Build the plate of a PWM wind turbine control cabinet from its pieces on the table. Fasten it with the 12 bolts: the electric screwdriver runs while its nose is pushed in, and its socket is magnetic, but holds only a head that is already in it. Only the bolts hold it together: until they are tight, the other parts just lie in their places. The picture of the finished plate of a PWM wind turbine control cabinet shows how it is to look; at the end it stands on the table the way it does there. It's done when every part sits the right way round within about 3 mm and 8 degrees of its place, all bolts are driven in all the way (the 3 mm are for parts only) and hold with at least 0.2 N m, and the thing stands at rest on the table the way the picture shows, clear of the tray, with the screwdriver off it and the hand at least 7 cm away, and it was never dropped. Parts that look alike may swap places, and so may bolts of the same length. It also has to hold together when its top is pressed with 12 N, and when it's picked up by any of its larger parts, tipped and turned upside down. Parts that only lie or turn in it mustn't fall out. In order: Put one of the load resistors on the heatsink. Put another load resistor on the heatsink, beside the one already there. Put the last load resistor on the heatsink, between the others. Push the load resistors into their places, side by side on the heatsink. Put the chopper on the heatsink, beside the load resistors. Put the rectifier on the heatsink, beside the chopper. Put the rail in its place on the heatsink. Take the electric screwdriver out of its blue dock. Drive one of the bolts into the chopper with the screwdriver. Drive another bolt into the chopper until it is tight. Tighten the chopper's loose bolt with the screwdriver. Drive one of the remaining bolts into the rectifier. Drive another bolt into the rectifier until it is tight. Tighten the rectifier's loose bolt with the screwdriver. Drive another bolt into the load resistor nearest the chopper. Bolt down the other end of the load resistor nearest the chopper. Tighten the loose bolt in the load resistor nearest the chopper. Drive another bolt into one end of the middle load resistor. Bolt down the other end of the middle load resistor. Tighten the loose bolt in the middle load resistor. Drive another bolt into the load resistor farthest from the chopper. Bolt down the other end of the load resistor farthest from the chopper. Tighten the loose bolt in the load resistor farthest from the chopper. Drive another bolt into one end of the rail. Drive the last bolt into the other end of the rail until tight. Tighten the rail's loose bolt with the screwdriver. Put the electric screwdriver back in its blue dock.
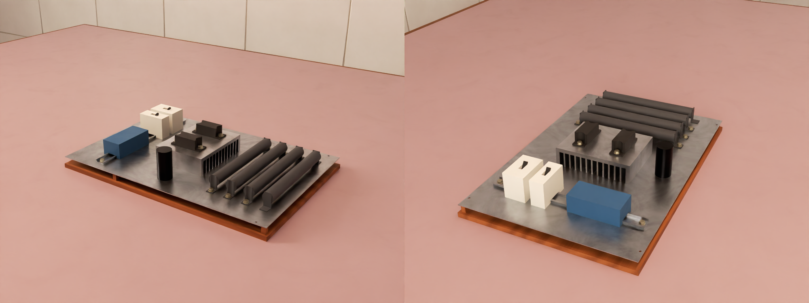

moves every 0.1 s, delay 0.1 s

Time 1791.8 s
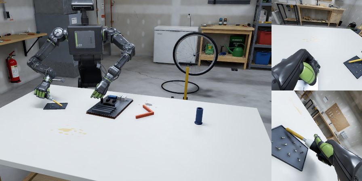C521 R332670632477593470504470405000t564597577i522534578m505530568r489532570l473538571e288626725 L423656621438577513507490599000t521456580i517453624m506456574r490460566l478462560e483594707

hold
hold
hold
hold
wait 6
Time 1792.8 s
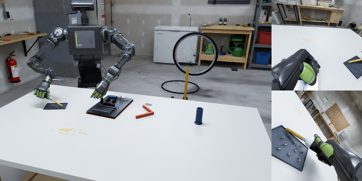C521 R332670632477593470504470405000t564597577i522534578m505530568r489532570l473538571e288626725 L423656621438577513507490599000t521456580i517453624m506456574r490460566l478462560e483594707

hold
hold
hold
hold
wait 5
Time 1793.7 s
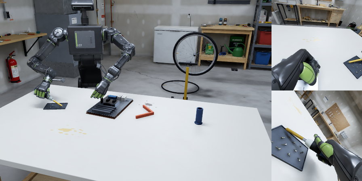C521 R332670632477593470504470405000t564597577i522534578m505530568r489532570l473538571e288626725 L423656621438577513507490599000t521456580i517453624m506456574r490460566l478462560e483594707

hold
hold
hold
hold
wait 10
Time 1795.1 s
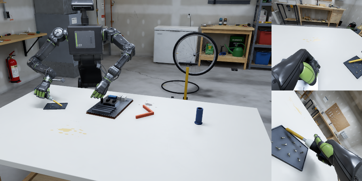C521 R332670632477593470504470405000t564597577i522534578m505530568r489532570l473538571e288626725 L423656621438577513507490599000t521456580i517453624m506456574r490460566l478462560e483594707

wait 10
R500497501
R499489500500499502500
R498479499500498505500
R497473499500496509500
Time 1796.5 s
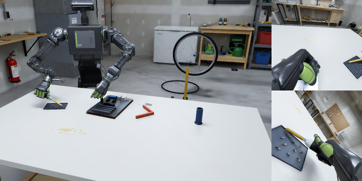C521 R332669632476592470505470405000t564597577i522534578m505530568r489532570l473538571e288625724 L423656621438577513507490599000t521456580i517453624m506456574r490460566l478462560e483594707

R496471498500493512500
R498471497500492514500
R499472497499492514500
R500474498499492515500
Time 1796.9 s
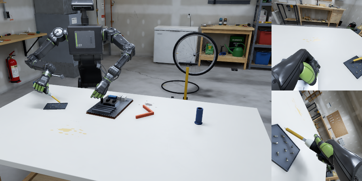C521 R330657631463587467518472406000t564597577i522534578m505530568r489532570l473538571e286620721 L423656621438577513507490599000t521456580i517453624m506456574r490460566l478462560e483594707

R501475498500492515500e498486489
R503476499500492515500
R505476500500492515500
R507478500500492514500
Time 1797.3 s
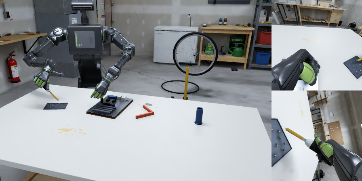C521 R329646629448576461535477409000t564597577i522534578m505530568r489532570l473538571e285615717 L423656621438577513507490599000t521456580i517453624m506456574r490460566l478462560e483594707

R508478499499491514500
R508479499499491515500
R509480500500492515500m500501495
R511482501500492514500
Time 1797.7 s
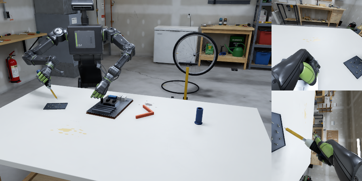C521 R332637628438562452551486415000t564597577i522534578m505530568r489532570l473538571e286611713 L423656621438577513507490599000t521456580i517453624m506456574r490460566l478462560e483594707

R512483502500492514500
R511483502500492515500
R510484503500492515500i500499496
R510486504499492513500
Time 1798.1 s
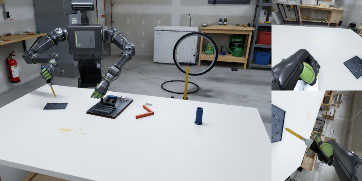C521 R336629628432547444563499422000t564597577i522534578m505530567r489532570l473538571e288608709 L423656621438577513507490599000t521456580i517453624m506456574r490460566l478462560e483594707

R511487504499493512500e503492492
R509490504500495510500
R507493503500496507500
R504496503500497504500
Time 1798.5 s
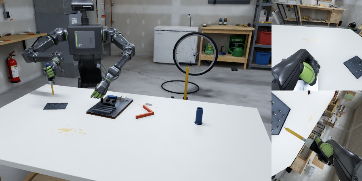C521 R340624629430533437569511429000t564597577i522534578m505530567r489532570l473538571e289605707 L423656621438577513507490599000t521456580i517453624m506456574r490460566l478462560e483594707

R501497502
hold
hold
hold
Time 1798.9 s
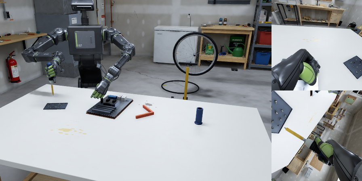C521 R341623629430530435571514431000t564597577i522534578m505530567r489532570l473538571e289605706 L423656621438577513507490599000t521456580i517453624m506456574r490460566l478462560e483594707

hold
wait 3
B501503504
B504513514
B507527528
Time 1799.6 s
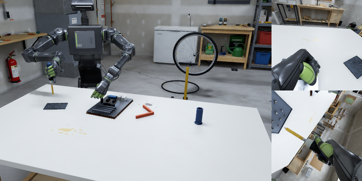C521 R341623629431530435571514431000t564597577i522534578m505530567r489532570l473538571e290605706 L424656621438577512507490599000t521456580i517453624m506456574r490460566l478462560e484594707

B509540542
B511549552
B513554557
B513556559
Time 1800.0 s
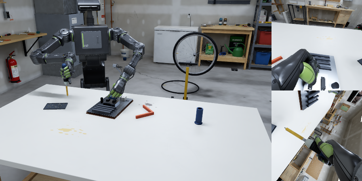C521 R375623622439530427579514440000t564597577i522534578m505530567r489532570l473538571e315605692 L458656624437577505495489599000t521456580i517453624m506456574r490460566l478462560e507594717

B512553556
B510545549
B508534537
B505522523
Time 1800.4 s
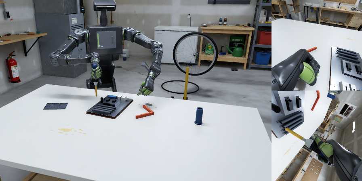C521 R426623620451530418587514453000t564597577i522534578m505530567r489532570l473538571e353605679 L507656635436577494479489597000t521456580i517453624m506456574r490460566l478462560e539594735

B502509509
hold
hold
hold
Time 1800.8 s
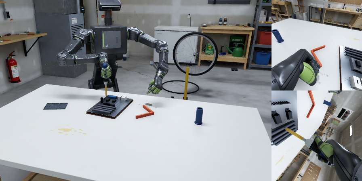C521 R437623621455530416589514457000t564597577i522534578m505530567r489532570l473538571e362605677 L517656639437577492475490596000t521456580i517453624m506456574r490460566l478462560e546593740

hold
hold
hold
hold
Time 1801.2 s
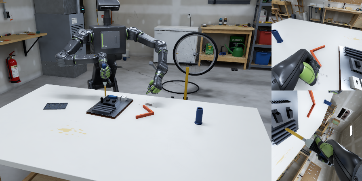C521 R437623620455530416589514457000t564597577i522534578m505530567r489532570l473538571e363605677 L517656639437577492475490596000t521456580i517453624m506456574r490460566l478462560e546594740

hold
hold
hold
hold
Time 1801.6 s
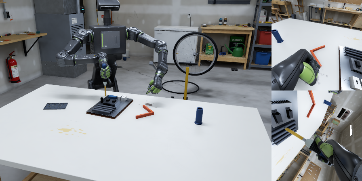C521 R437623620455530416589514457000t564597577i522534578m505530567r489532570l473538571e363605677 L517656639437577492475490596000t521456580i517453624m506456574r490460566l478462560e546594740

hold
hold
hold
hold
Rm500502495
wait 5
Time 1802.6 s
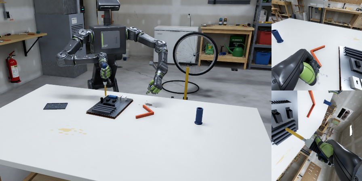C521 R437623620455530416589514457000t564597577i522534578m506530567r489532570l473538571e363605677 L517656639437577492475490596000t521456580i517453624m506456574r490460566l478462560e546594740

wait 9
R501497502
R503497502
R504503502
R502511502501499500500
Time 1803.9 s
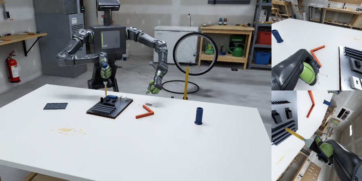C521 R438623621455530416589514457000t564597577i522534578m506530567r489532570l473538571e363605677 L517656639437577492475490596000t521456580i517453624m506456574r490460566l478462560e546594740

R501513502
R500510502
R500506502
hold
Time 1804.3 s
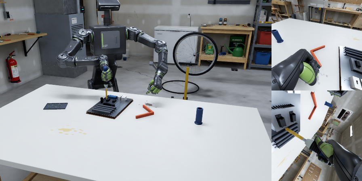C521 R438628621456530416590514458000t564597577i522534578m506530567r489532570l473538571e364607678 L517656639437577492475490596000t521456580i517453624m506456574r490460566l478462560e546594740

hold
hold
hold
hold
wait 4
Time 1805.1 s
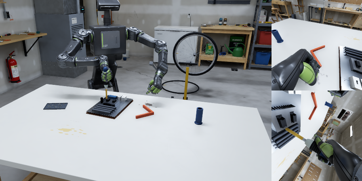C521 R438629621456530416590514458000t564597577i522534578m506530567r489532570l473538571e364607678 L517656639437577492475490596000t521456580i517453624m506456574r490460566l478462560e546594740

hold
hold
hold
hold
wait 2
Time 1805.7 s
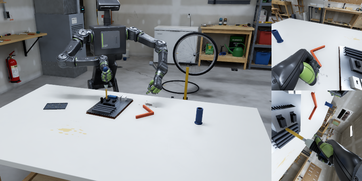C521 R438629621456530416590514458000t564597577i522534578m506530567r489532570l473538571e364607678 L517656639437577492475490596000t521456580i517453624m506456574r490460566l478462560e546594740

hold
hold
hold
hold
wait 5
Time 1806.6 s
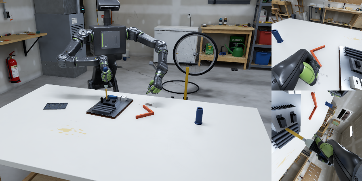C521 R438629621456530416590514458000t564597577i522534578m506530567r489532570l473538571e364607678 L517656639437577492475490596000t521456580i517453624m506456574r490460566l478462560e546594740

hold
hold
hold
hold
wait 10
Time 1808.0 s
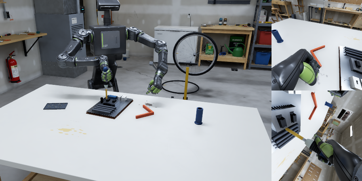C521 R438629621456530416590514458000t564597577i522534578m506530567r489532570l473538571e364607678 L517656639437577492475490596000t521456580i517453624m506456574r490460566l478462560e546594740

hold
hold
hold
hold
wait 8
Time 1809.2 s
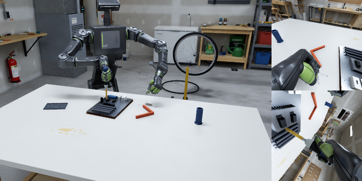C521 R438629621456530416590514458000t564597577i522534578m506530567r489532570l473538571e364607678 L517656639437577492475490596000t521456580i517453624m506456574r490460566l478462560e546594740

hold
hold
hold
hold
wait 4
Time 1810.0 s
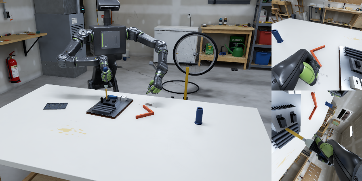C521 R438629621456530416590514458000t564597577i522534578m506530567r489532570l473538571e364607678 L517656639437577492475490596000t521456580i517453624m506456574r490460566l478462560e546594740

hold
hold
hold
hold
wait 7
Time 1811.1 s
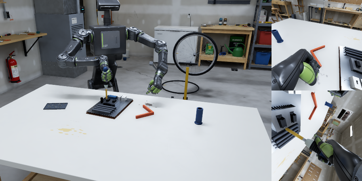C521 R438629621456530416590514458000t564597577i522534578m506530567r489532570l473538571e364607678 L517656639437577492475490596000t521456580i517453624m506456574r490460566l478462560e546594740

hold
hold
hold
hold
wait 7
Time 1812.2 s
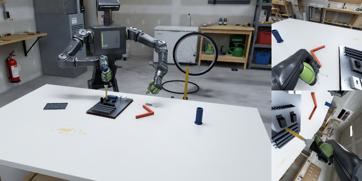C521 R438629621456530416590514458000t564597577i522534578m506530567r489532570l473538571e364607678 L517656639437577492475490596000t521456580i517453624m506456574r490460566l478462560e546594740

hold
hold
hold
hold
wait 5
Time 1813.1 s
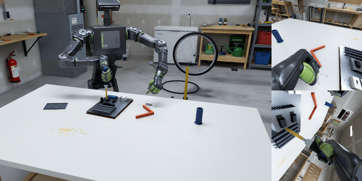C521 R438629621456530416590514458000t564597577i522534578m506530567r489532570l473538571e364607678 L517656639437577492475490596000t521456580i517453624m506456574r490460566l478462560e546594740

hold
hold
hold
hold
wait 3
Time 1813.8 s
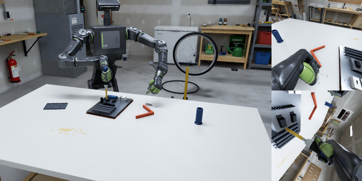C521 R438629621456530416590514458000t564597577i522534578m506530567r489532570l473538571e364607678 L517656639437577492475490596000t521456580i517453624m506456574r490460566l478462560e546594740

hold
hold
hold
hold
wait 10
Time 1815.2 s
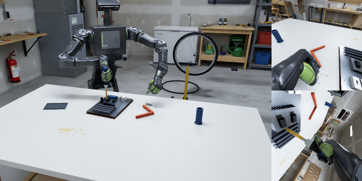C521 R438629621456530416590514458000t564597577i522534578m506530567r489532570l473538571e364607678 L517656639437577492475490596000t521456580i517453624m506456574r490460566l478462560e546594740

hold
hold
hold
hold
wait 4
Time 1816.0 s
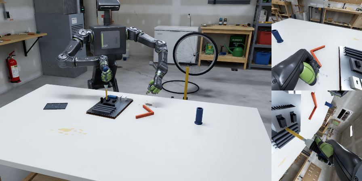C521 R438629621456530416590514458000t564597577i522534578m506530567r489532570l473538571e364607678 L517656639437577492475490596000t521456580i517453624m506456574r490460566l478462560e546594740

hold
hold
hold
hold
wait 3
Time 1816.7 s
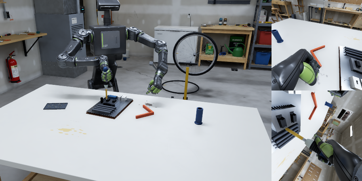C521 R438629621456530416590514458000t564597577i522534578m506530567r489532570l473538571e364607678 L517656639437577492475490596000t521456580i517453624m506456574r490460566l478462560e546594740

hold
hold
hold
hold
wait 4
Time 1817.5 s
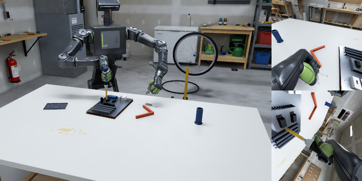C521 R438629621456530416590514458000t564597577i522534578m506530567r489532570l473538571e364607678 L517656639437577492475490596000t521456580i517453624m506456574r490460566l478462560e546594740

hold
hold
hold
hold
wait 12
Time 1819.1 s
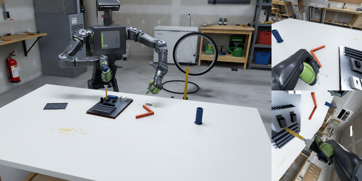C521 R438629621456530416590514458000t564597577i522534578m506530567r489532570l473538571e364607678 L517656639437577492475490596000t521456580i517453624m506456574r490460566l478462560e546594740

hold
hold
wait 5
R500499500
R499502499
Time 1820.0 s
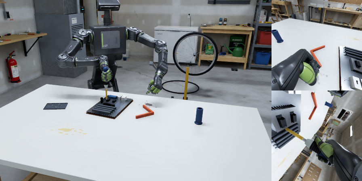C521 R438629621456530416590514458000t564597577i522534578m506530567r489532570l473538571e364607678 L517656639437577492475490596000t521456580i517453624m506456574r490460566l478462560e546594740

R499504498
R499504499
R500503500
R500502501
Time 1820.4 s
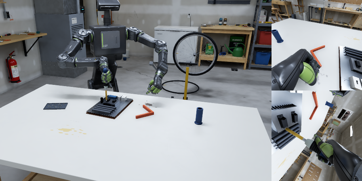C521 R438631620456530416590514458000t564597577i522534578m506530567r489532570l473538571e364608678 L517656639437577492475490596000t521456580i517453624m506456574r490460566l478462560e546594740

R500501501500500500500
hold
R500500502
R500499502500500499500
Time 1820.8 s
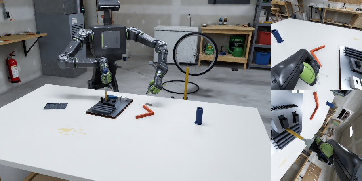C521 R438632620456530416590514458000t564597577i522534578m506530567r489532570l473538571e364609678 L517656639437577492475490596000t521456580i517453624m506456574r490460566l478462560e546594740

hold
hold
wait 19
R499497501
R500497501
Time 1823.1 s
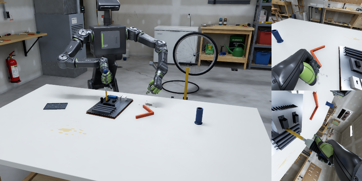C521 R438632620456530416590514458000t564597577i522534578m506530567r489532570l473538571e364609678 L517656639437577492475490596000t521456580i517453624m506456574r490460566l478462560e546594740

hold
R500499502
R500499502
hold
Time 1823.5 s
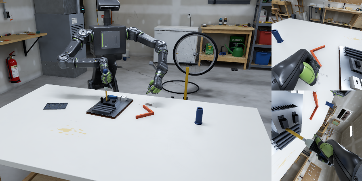C521 R438632620456530415590514458000t564597577i522534578m506530567r489532570l473538571e364609678 L517656639437577492475490596000t521456580i517453624m506456574r490460566l478462560e546594740

R500499501
R499499501
R499499500
hold
R500498501
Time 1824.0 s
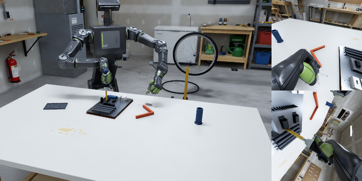C521 R438632620456530416590514458000t564597577i522534578m506530567r489532570l473538571e364609678 L517656639437577492475490596000t521456580i517453624m506456574r490460566l478462560e546594740

R501498502
R501499503
R500499503500500500500
hold
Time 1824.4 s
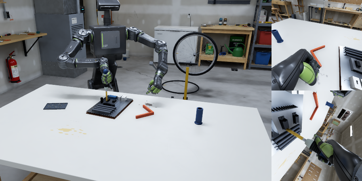C521 R438632620456530416590514458000t564597577i522534578m506530567r489532570l473538571e364609678 L517656639437577492475490596000t521456580i517453624m506456574r490460566l478462560e546594740

R499498502
R498498501
Ri500499495
R499498500
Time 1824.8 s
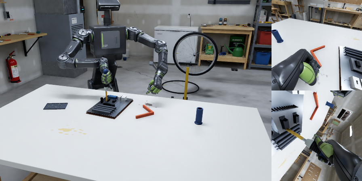C521 R438632620456530415590514458000t564597577i522534578m506530567r489532570l473538571e364609679 L517656639437577492475490596000t521456580i517453624m506456574r490460566l478462560e546594740

hold
hold
R500498501
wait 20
R500499501
R501500501
hold
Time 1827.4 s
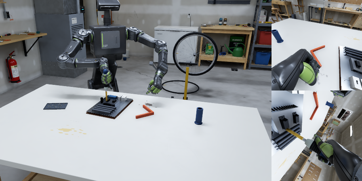C521 R438632620456530416590514458000t564597577i521533578m506530567r489532570l473538571e364609679 L517656639437577492475490596000t521456580i517453624m506456574r490460566l478462560e546594740

hold
hold
R499498501
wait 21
R500499501r499502494
hold
hold
hold
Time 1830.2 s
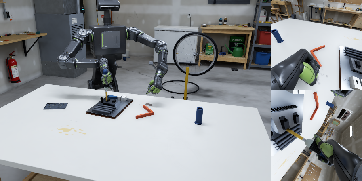C521 R438633620456530415590514458000t564597577i521533578m506530567r489532570l473538571e364609679 L517656639437577492475490596000t521456580i517453624m506456574r490460566l478462560e546594740

hold
hold
hold
hold
hold
hold
hold
hold
hold
hold
hold
hold
hold
hold
hold
hold
hold
hold
hold
hold
R500498502
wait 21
R500499501
R500500502
R500500501
